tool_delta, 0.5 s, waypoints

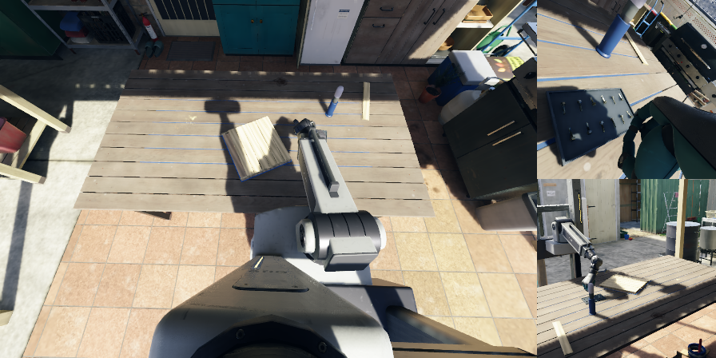R 254 860 548, 1 100 -4, 91 0 42, 0, tips 17 44 101, 21 50 101, 7 33 70, -8 29 63, -17 31 57. Base. Camera 884, 0 93 36, 100 0 0

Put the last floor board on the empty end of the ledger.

R505527435501503505524t499474505i496529505m500503516r499502514l499501512 B500500500
